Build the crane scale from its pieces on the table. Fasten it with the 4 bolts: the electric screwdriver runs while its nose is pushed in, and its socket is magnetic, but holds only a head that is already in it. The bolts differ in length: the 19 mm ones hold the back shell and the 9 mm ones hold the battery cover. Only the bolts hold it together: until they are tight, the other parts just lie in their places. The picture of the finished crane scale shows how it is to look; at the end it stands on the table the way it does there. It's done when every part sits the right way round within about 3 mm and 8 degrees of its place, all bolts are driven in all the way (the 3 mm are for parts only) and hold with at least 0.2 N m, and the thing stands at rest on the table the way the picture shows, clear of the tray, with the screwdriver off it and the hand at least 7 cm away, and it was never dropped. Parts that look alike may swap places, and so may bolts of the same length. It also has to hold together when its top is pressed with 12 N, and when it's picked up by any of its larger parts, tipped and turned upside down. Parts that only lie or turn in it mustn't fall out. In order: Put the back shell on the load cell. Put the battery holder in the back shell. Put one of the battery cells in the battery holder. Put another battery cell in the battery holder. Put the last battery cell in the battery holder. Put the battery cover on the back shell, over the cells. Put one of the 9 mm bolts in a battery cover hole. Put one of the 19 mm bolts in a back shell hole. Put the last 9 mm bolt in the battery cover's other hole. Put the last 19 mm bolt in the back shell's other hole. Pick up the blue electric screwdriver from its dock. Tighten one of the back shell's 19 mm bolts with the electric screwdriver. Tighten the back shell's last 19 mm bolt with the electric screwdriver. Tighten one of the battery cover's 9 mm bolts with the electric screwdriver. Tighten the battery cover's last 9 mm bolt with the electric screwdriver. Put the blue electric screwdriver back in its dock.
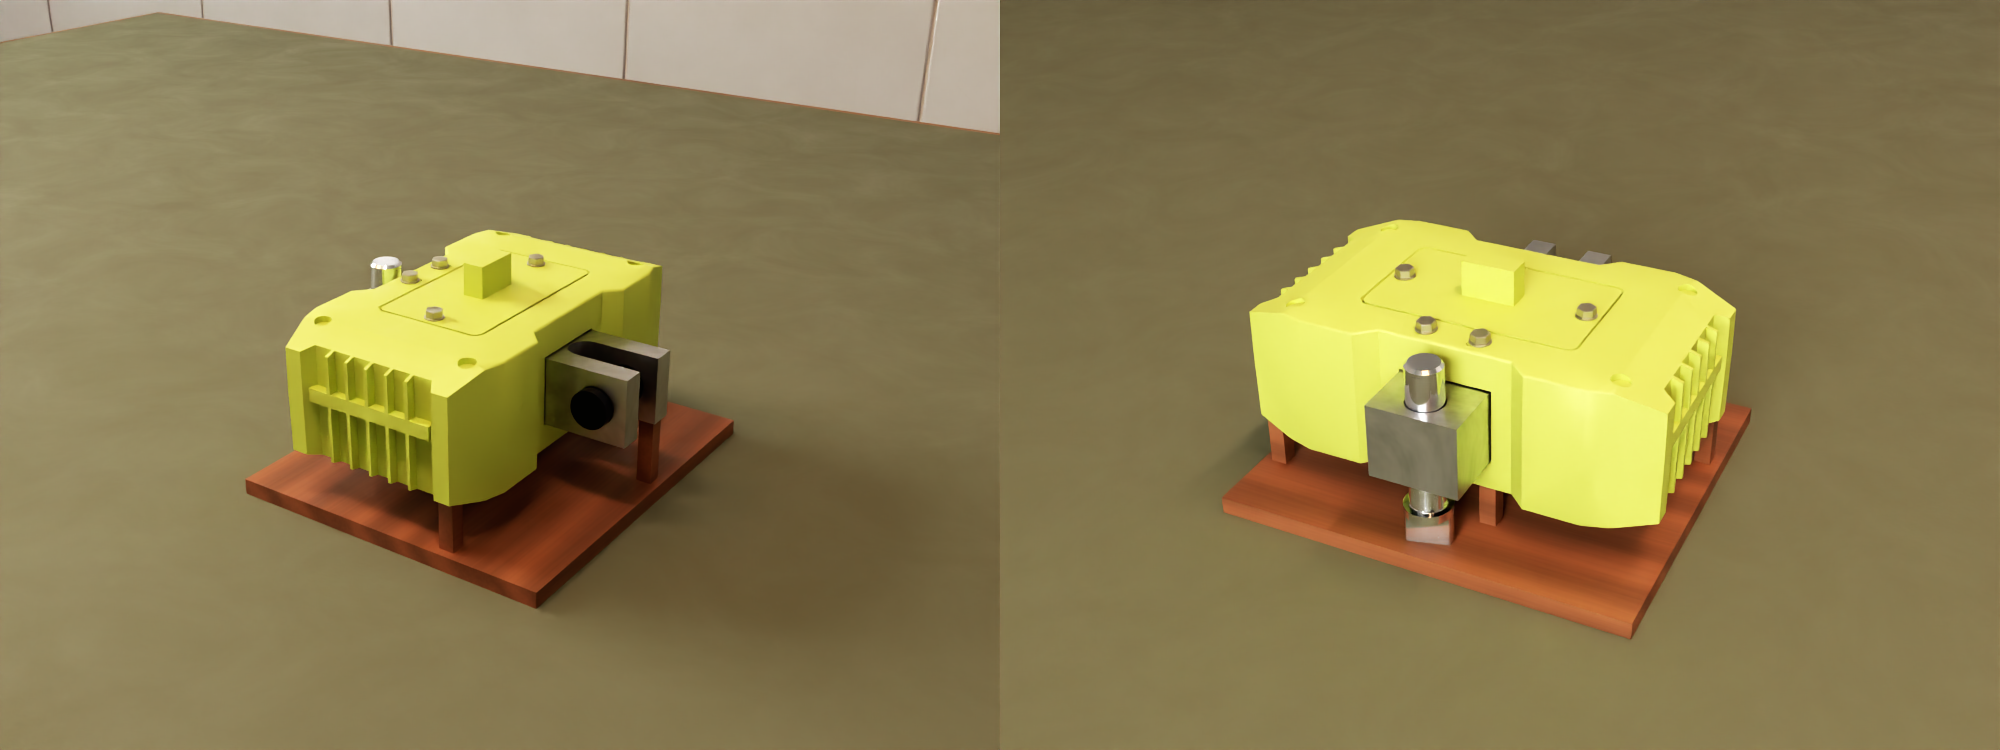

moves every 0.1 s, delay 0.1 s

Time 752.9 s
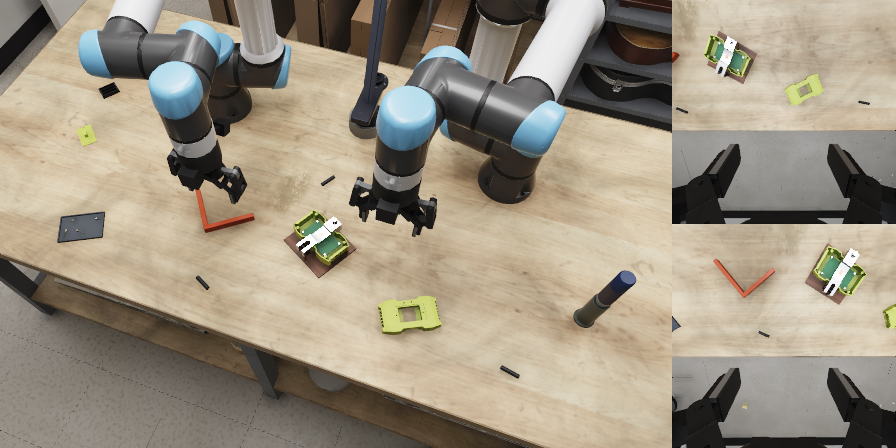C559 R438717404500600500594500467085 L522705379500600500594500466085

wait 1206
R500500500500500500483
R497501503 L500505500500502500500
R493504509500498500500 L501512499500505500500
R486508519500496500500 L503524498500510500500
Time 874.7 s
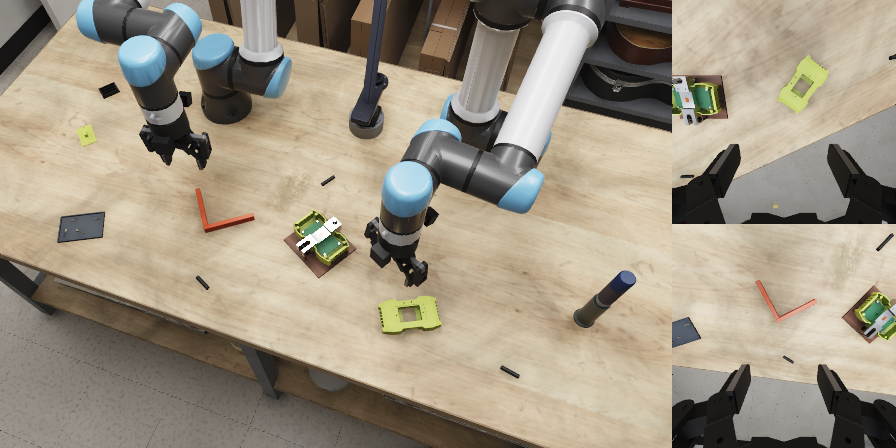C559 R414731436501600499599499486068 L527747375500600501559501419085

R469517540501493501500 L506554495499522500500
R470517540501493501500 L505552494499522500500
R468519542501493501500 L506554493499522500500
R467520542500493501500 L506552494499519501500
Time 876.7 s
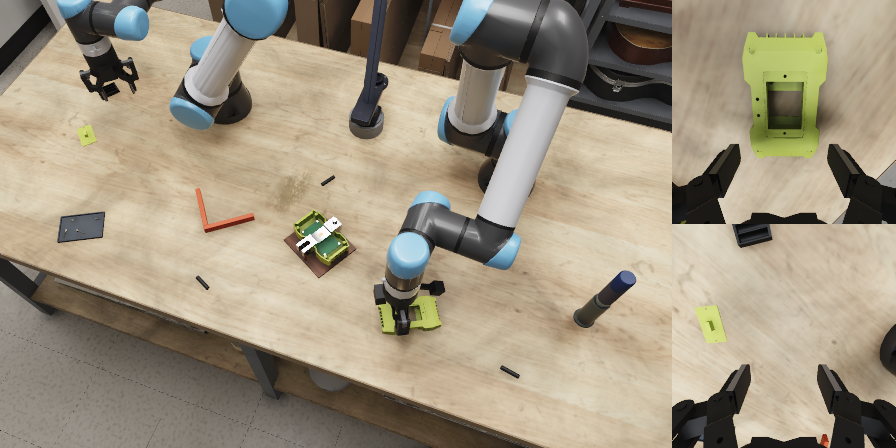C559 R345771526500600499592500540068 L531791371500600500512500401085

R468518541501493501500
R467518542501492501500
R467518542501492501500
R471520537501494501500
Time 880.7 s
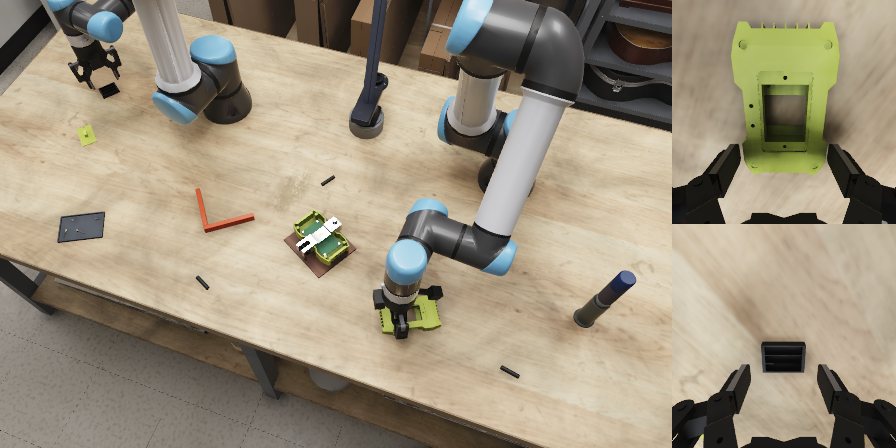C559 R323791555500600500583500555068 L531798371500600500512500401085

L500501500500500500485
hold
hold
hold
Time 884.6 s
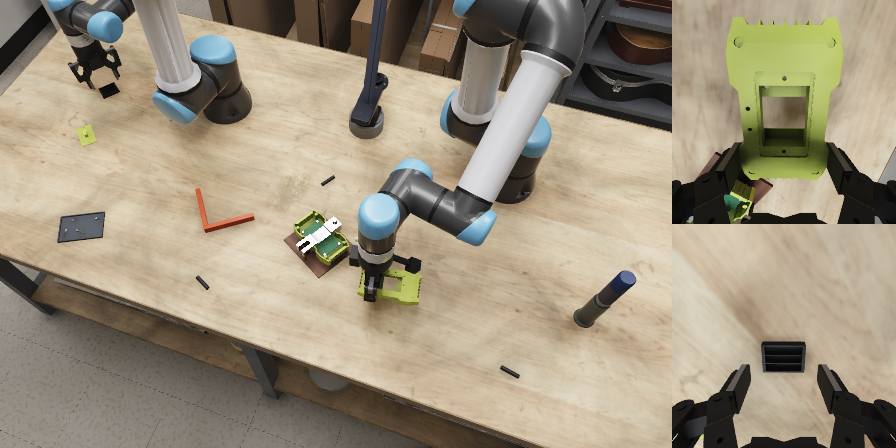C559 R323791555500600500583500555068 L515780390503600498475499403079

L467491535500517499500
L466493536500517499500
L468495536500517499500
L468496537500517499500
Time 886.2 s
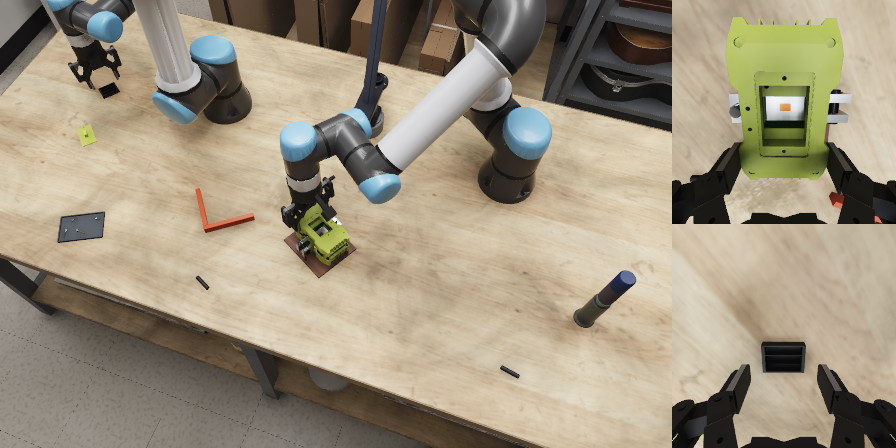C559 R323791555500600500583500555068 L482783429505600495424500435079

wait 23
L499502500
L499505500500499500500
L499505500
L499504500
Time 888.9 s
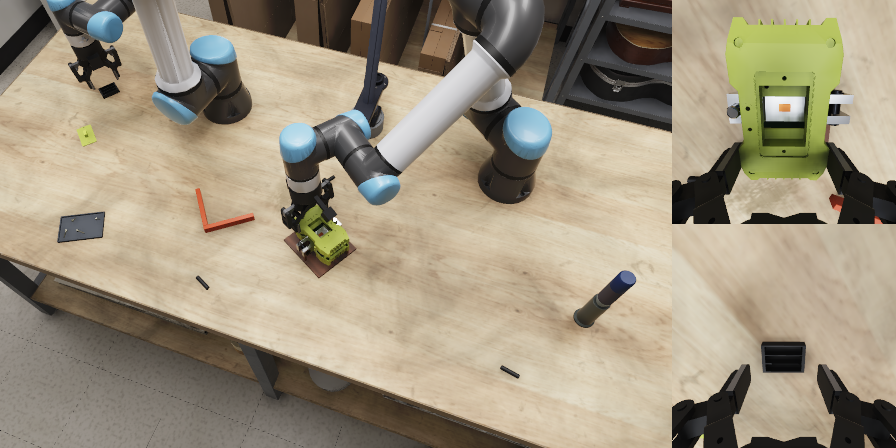C559 R323791555500600500583500555068 L481785429505600495425500434079

L500502499
L501502499
L501502499
L500503500
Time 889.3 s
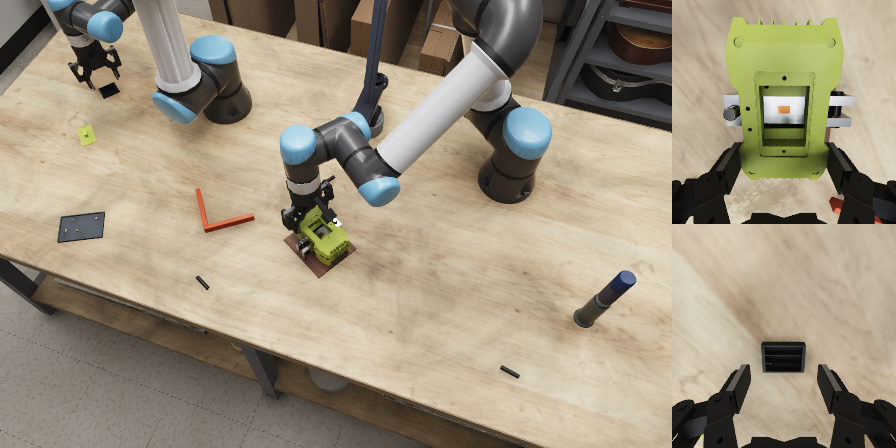C559 R323791555500600500583500555068 L481786429505600495425500434079

L500503500502500502500
L501503500505501504500
L501502499505501504500
hold
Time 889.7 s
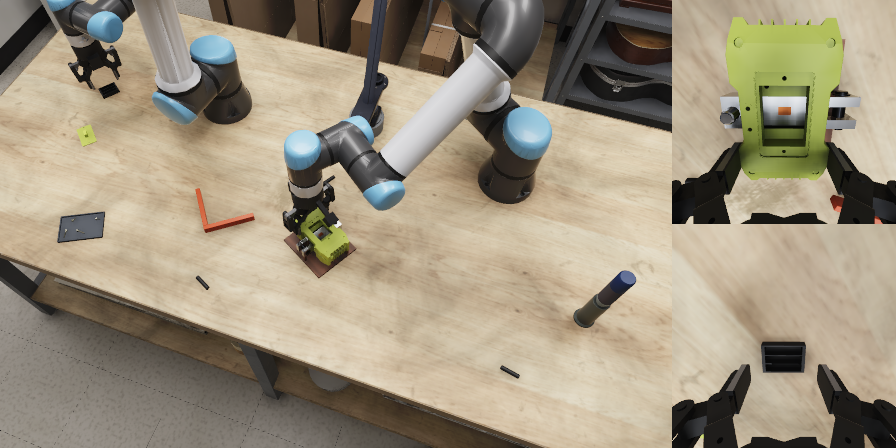C559 R323791555500600500583500555068 L482787428500600500424500434079

hold
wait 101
R500500500500500500492
R500505500
R500511500
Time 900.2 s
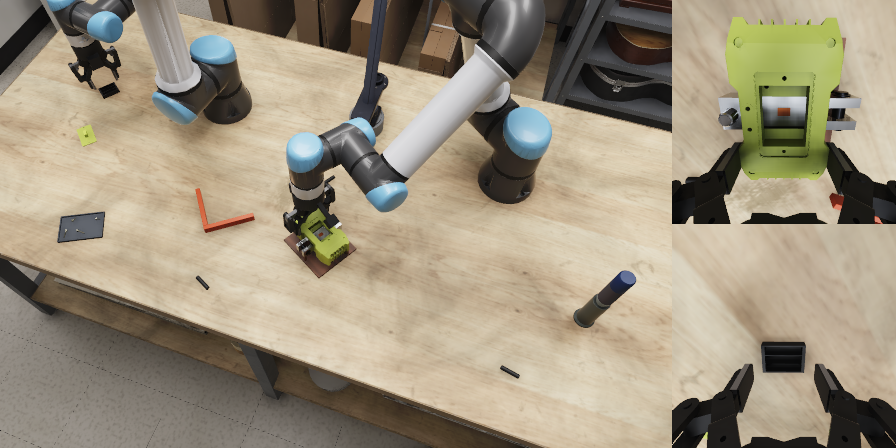C559 R323792555500600500583500555060 L482787428500600500424500434079

R500514500
R500514500
R500509499
R500503500500500500484
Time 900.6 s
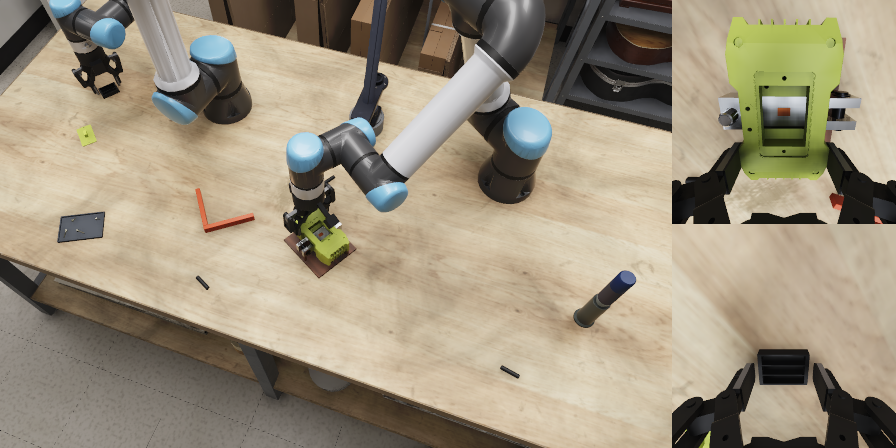C559 R323797555500600500583500555060 L482787428500600500424500434079

hold
R500500500
hold
hold
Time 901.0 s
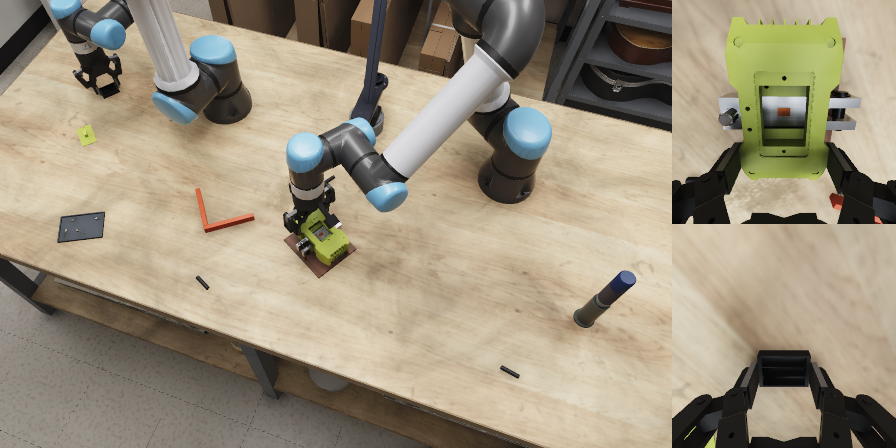C559 R323797555500600500583500555051 L482787428500600500424500434079

hold
R500500500500500500490
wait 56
R500499500 L500501500500500500514
R500494500
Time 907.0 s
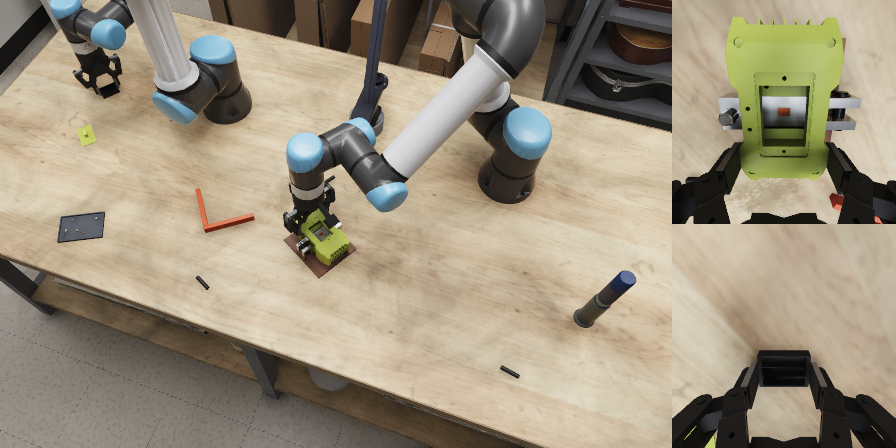C559 R323797555500600500583500555051 L482787428500600500425500434079

R500486500 L500500500
R500475499500497500500 L500495500
R503468497500494500500 L500487500
R512472486500492500500 L501477498500496500500
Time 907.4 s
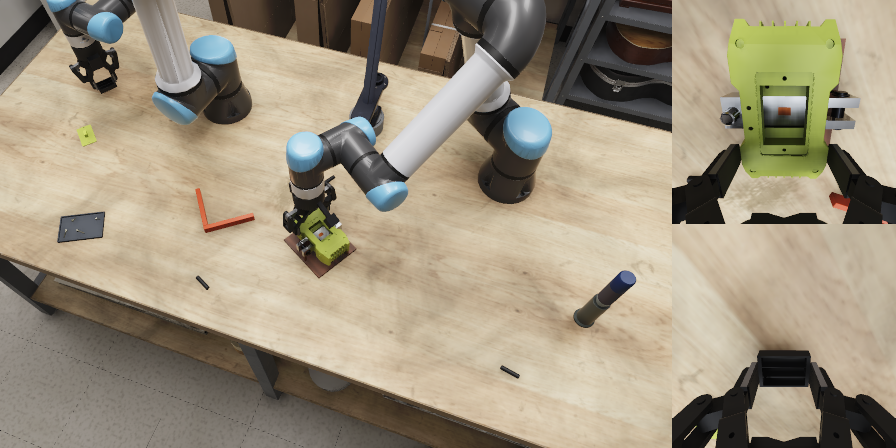C559 R323787554499600500581501559051 L482784428500600500424500434085

R522482473499491500500 L503472496500492500477
R529488464500489500500 L512478489500488500500
R533489460500488500500 L524489481501486500500
R534489458499488500500 L534496473501484500500
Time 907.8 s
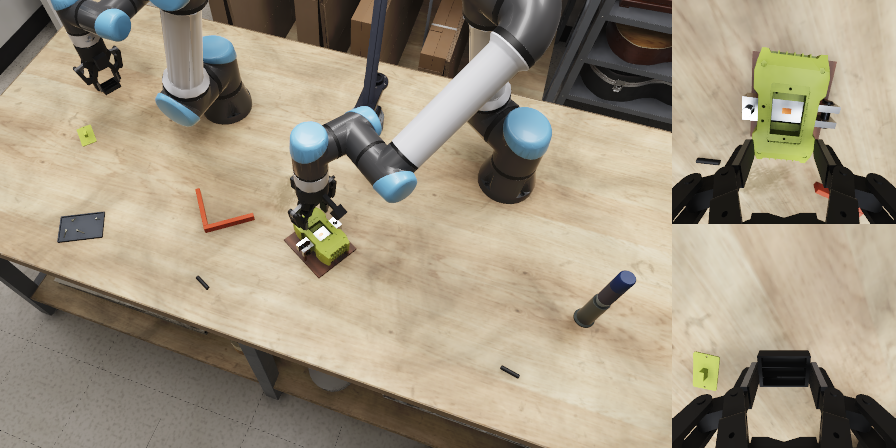C559 R335781540498600500571501571051 L487775424500600500436500423062

R534488458499488500500 L539497468500482499500
R534488458499488500500 L541498467500481499500
R533487458499488499500 L542498467500481500500
R533487457499488499500 L543498467500480499500
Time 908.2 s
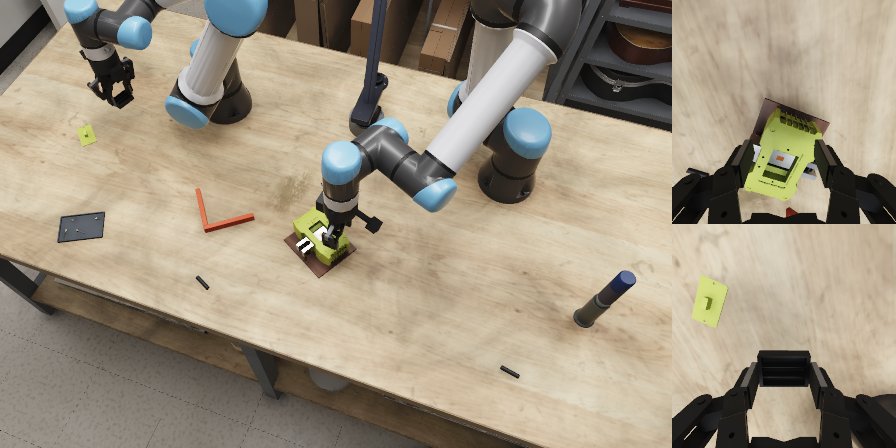C559 R349775522497600499557502582051 L505774409499600501460500408062

R534488457499488499500 L543498467500480499500
R535489459499488500500 L541498467499481499500
R536488460499488500500 L541498466499481499500
R536489460498488500500 L540500466500481499500
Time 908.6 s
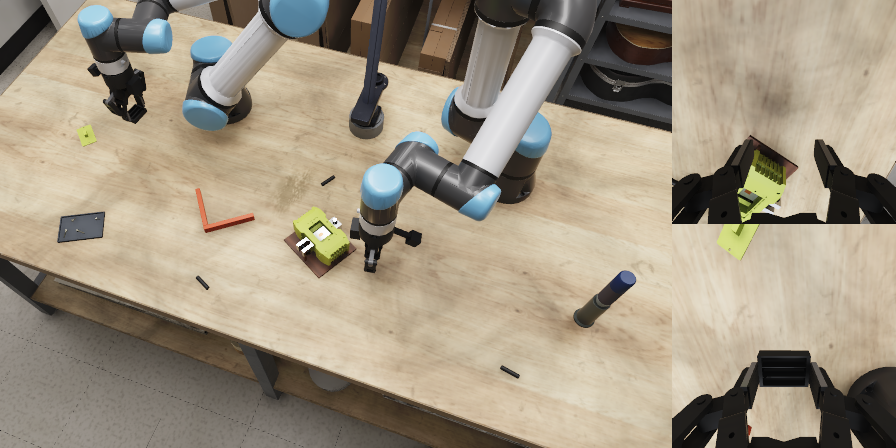C559 R364770504497600499541503591051 L523774395499600500489500401062

R536492460498488499500 L540502467500481499500
R538493460499488500500 L542503467500481499500
R539494462499487500500 L542504467499480499500
R540495464499488500500 L542505467499481499500
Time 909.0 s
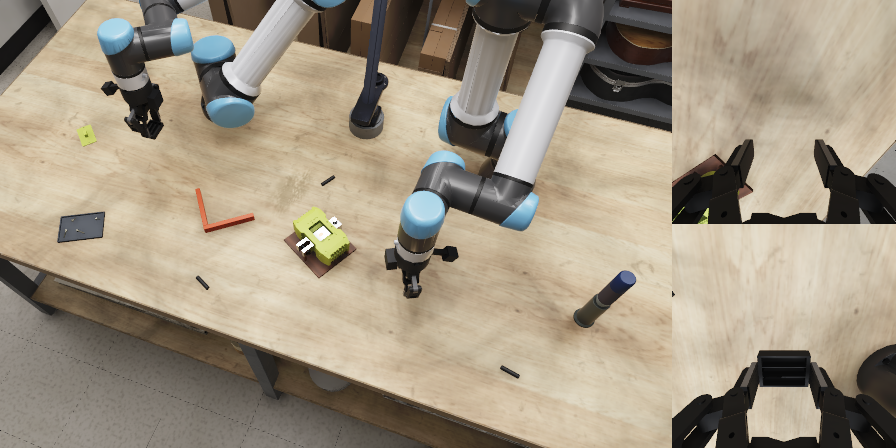C559 R380767487496600497524504597051 L541775380499600501518501402062

R542495463499488500500 L543505467500481499500
R542496464499488500500 L543504468500481499500
R542498467499488499500 L543505468499481499500
R542499467499488500500 L543507467499481499500
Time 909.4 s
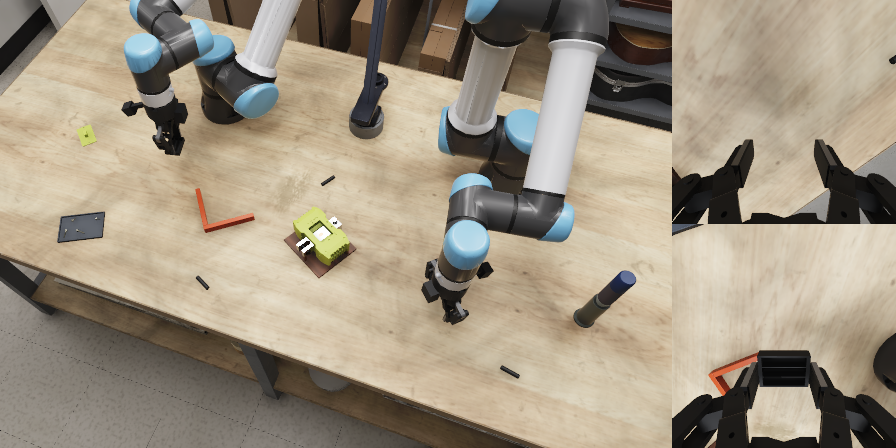C559 R398765472496600496506504600051 L559777366499600501545501411062

R543499468499488500500 L542509466500480500500
R545500468498488500500 L541510466500480500500
R546501469498488499500 L541510468499481499500
R548502469499487499500 L542509469499481499500
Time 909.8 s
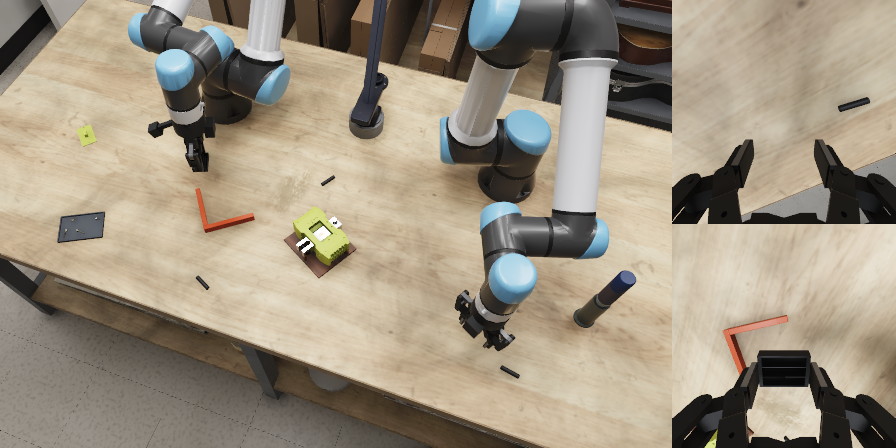C559 R418765458496600495488505599051 L578781351499600501570501428062

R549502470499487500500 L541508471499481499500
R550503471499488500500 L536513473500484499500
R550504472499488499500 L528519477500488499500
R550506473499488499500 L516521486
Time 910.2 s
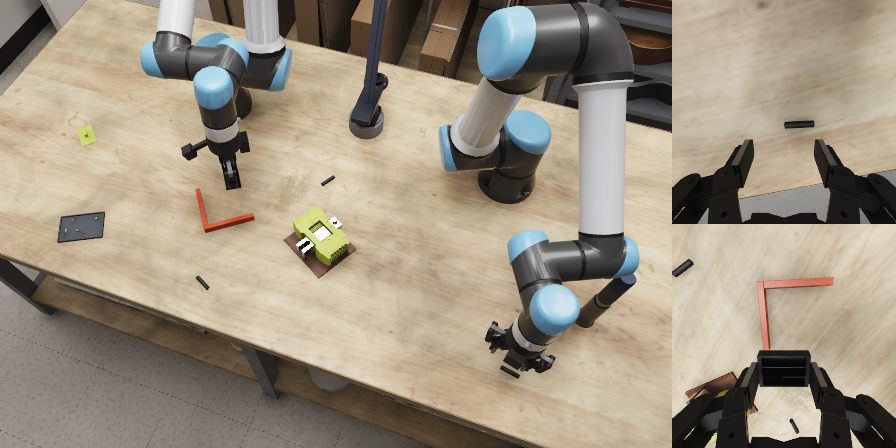C559 R439766446496600494470504595051 L593786340500600501585501447062

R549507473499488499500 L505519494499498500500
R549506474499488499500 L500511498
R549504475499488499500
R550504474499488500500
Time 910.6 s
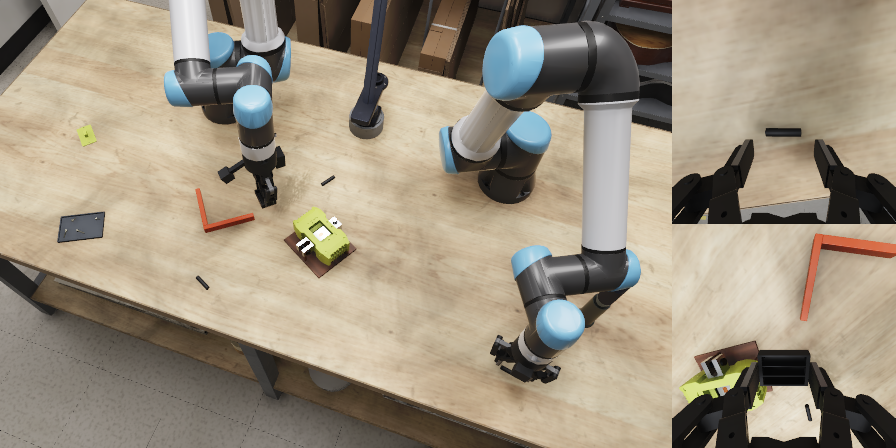C559 R460768435497600493453505588039 L594792338500600500586500448062

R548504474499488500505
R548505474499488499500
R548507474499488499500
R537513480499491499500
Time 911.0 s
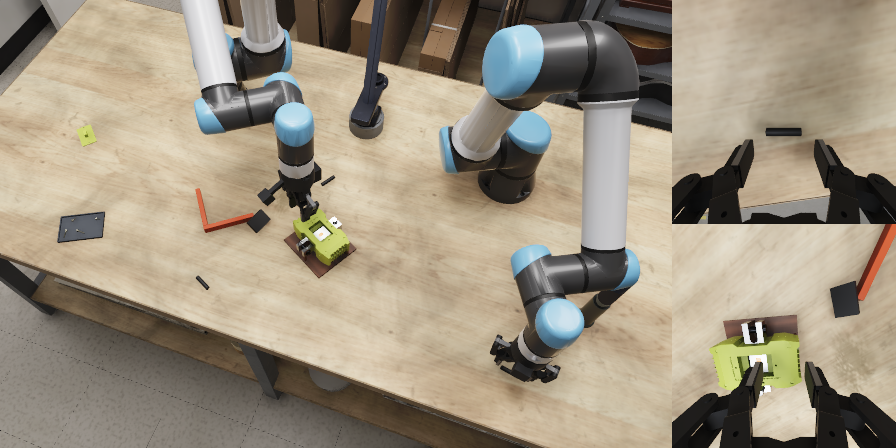C559 R480770424497600492438504579044 L594791338500600500586500448062

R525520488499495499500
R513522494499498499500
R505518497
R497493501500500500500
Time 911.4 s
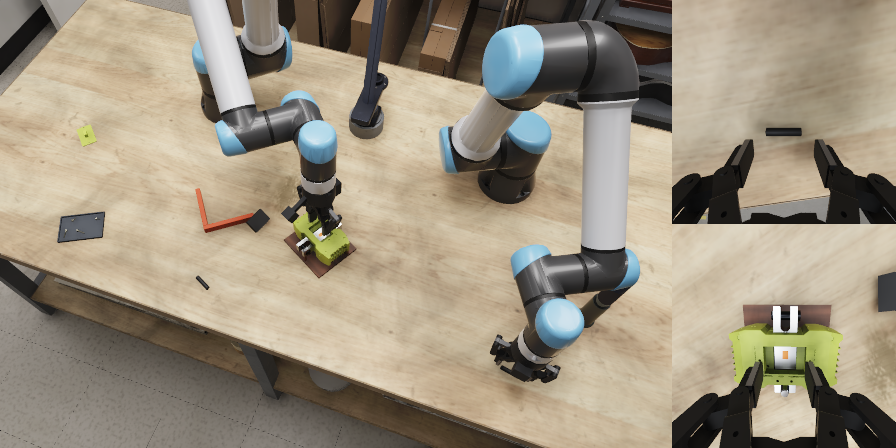C559 R487778421498600492435505576044 L594791338500600500586500448062

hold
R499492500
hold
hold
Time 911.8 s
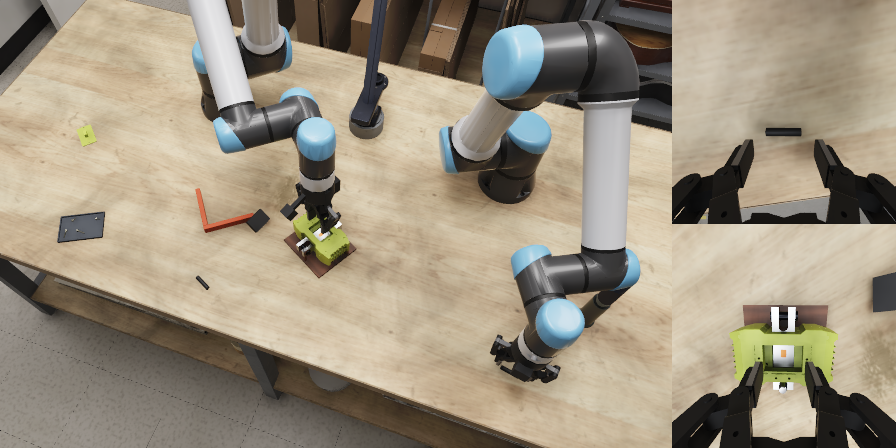C559 R487774421497600492435504576044 L594791338500600500586500448062

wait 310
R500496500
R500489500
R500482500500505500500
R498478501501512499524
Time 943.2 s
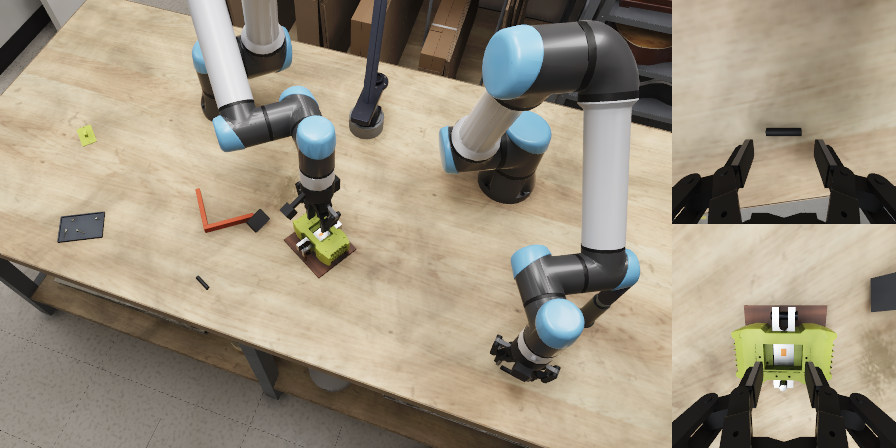C559 R487771421497600492436505576044 L594791338500600500586500448062

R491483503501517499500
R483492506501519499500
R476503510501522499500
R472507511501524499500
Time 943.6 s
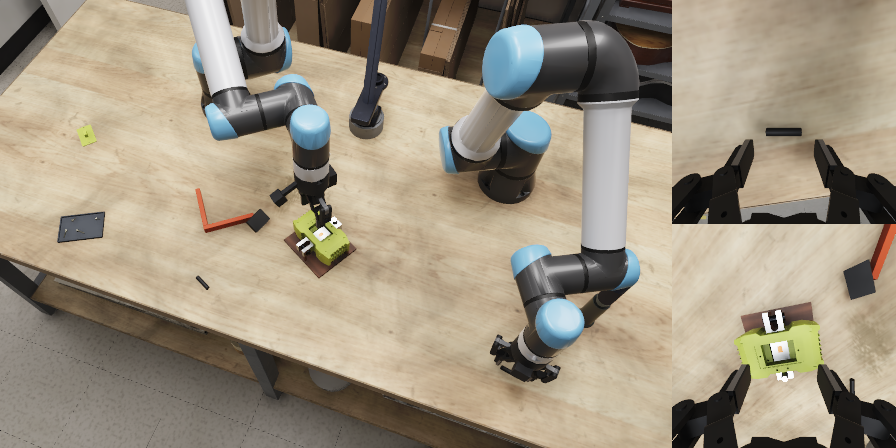C559 R481766423497600494457505590068 L594791338500600500586500448062

R468509512501526499500
R468509513501527499500
R469510512501527499500
R468511512502527499500
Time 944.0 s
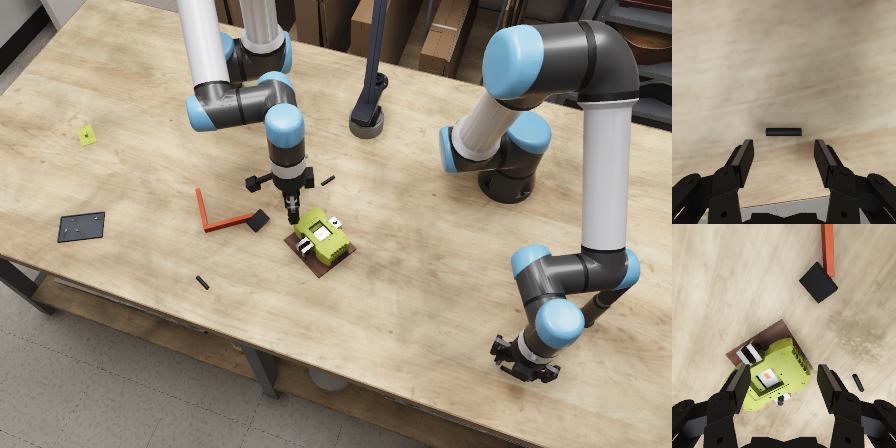C559 R468770429498600496496504600068 L594791338500600500586500448062

R468512512502527499500
R470513512501527499500
R470514512501527499500
R471514512501526499500
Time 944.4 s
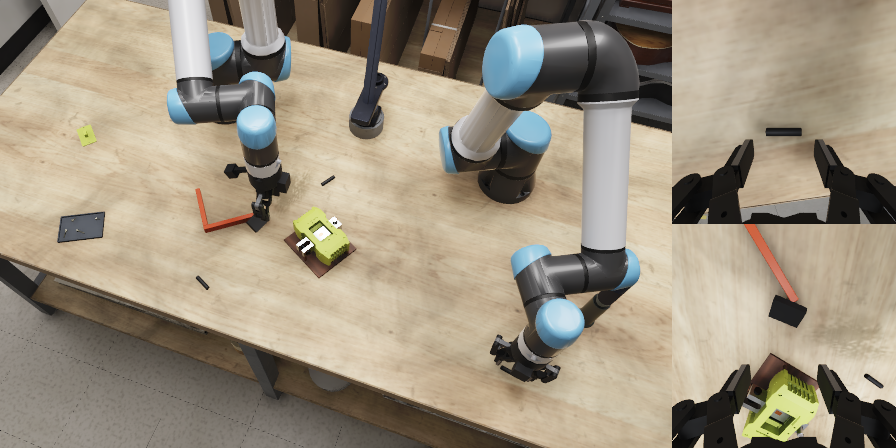C559 R454775434499600499537502593068 L594791338500600500586500448062

R475518510501521499500
R482523507501514500500
R490522504501507501500
R496518501500503501500
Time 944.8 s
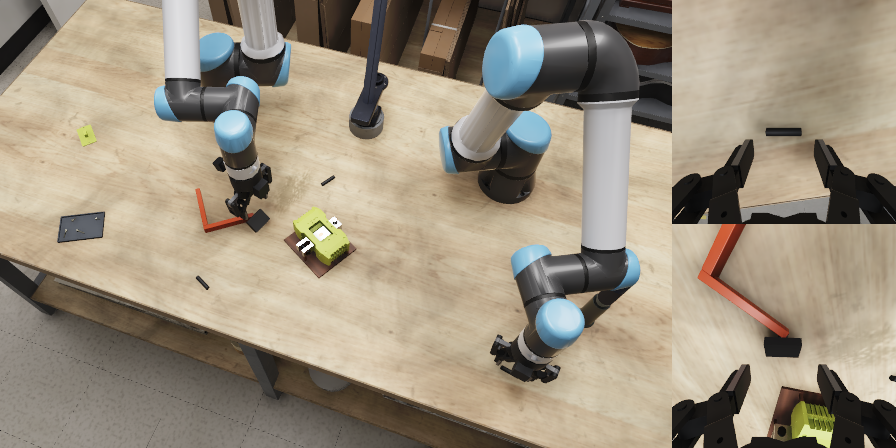C559 R445783438501600500561499579068 L594791338500600500586500448062

R499510500
R500504500
hold
hold
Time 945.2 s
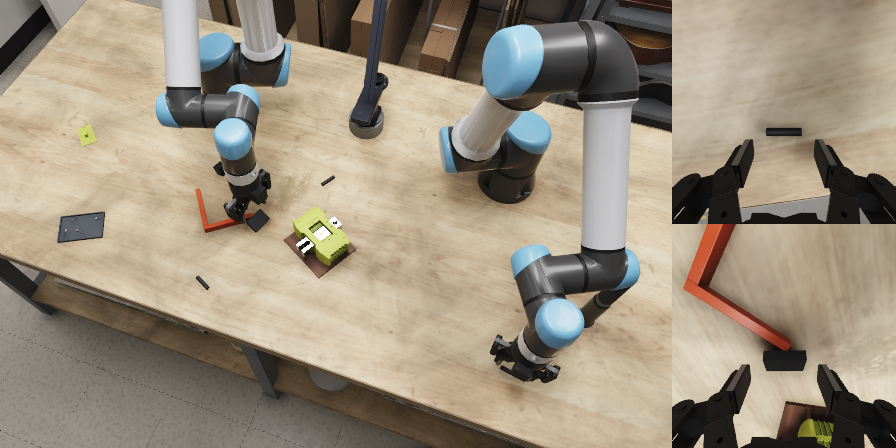C559 R444787438500600500562500578068 L594791338500600500586500448062

hold
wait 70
R500501500500500500492
R500507501
R500512501
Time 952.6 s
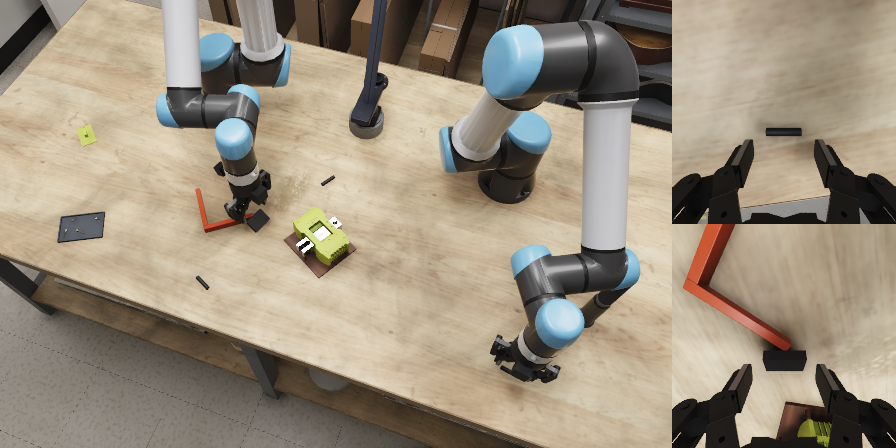C559 R444788438500600500562500579060 L594791338500600500586500448062

R500515501
R500513500
R500507500
R500502500500500500484
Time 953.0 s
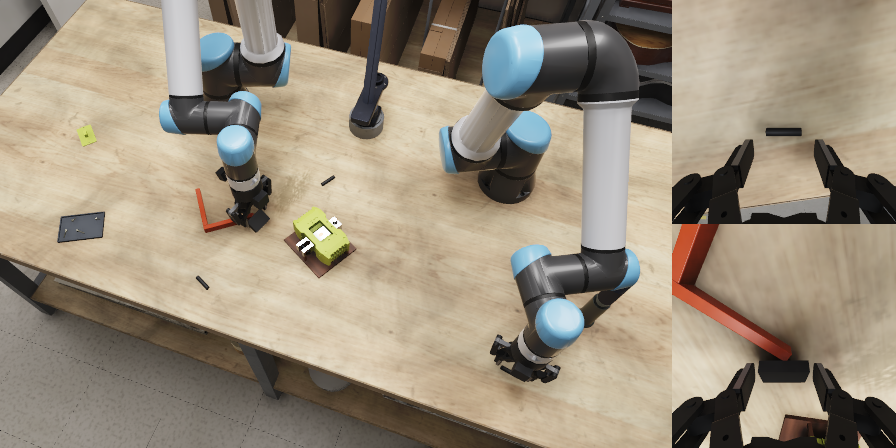C559 R444794438500600500562500579060 L594791338500600500586500448062

hold
hold
hold
hold
hold
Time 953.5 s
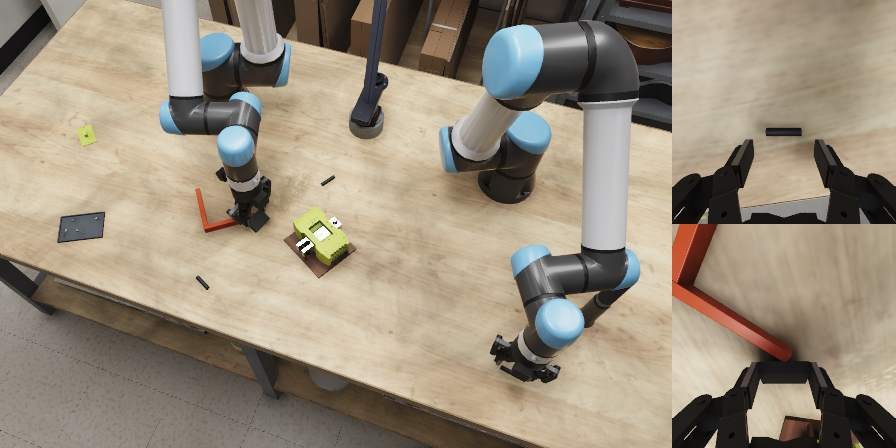C559 R444793438500600500562500579051 L594791338500600500586500448062

R500500500500500500490
hold
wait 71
R500497500 L500497500
R500491500 L500491501
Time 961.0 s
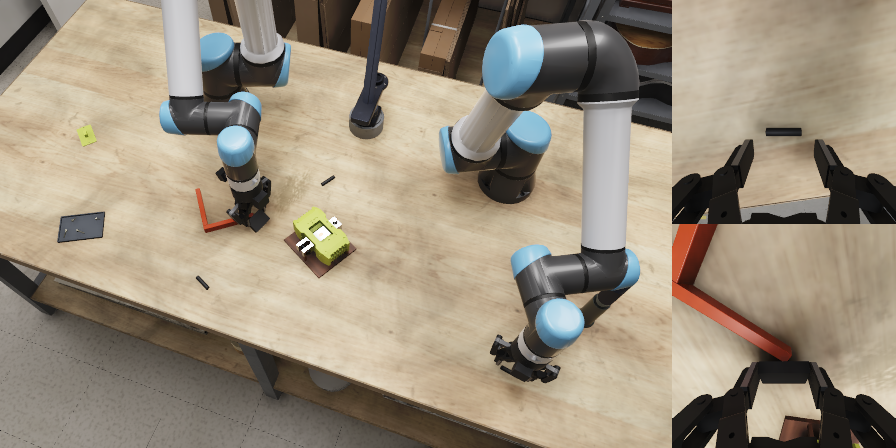C559 R444793438500600500562500579051 L594791338500600500586500448062

R501485501504499498500 L499482502500499501506
R501484501512496494500 L497473504500497502500
R501483501519494490500 L490471510501496504500
R501483502524494488500 L479475521501494506500
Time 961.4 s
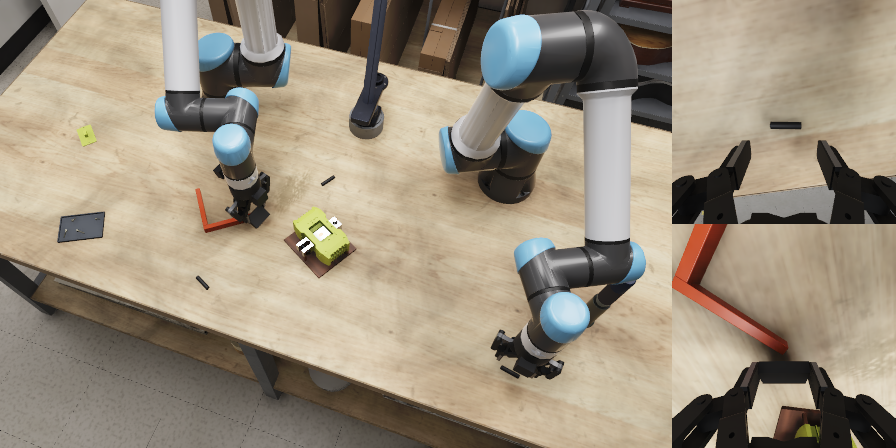C559 R445787439505599511558488580051 L593782340498600500587502451068

R502483503525494486500 L471480530501493506500
R504485504525495484500 L467481533501493507500
R506485506525496483500 L464479534501493508500
R507486508525498482500 L465479534501493507500
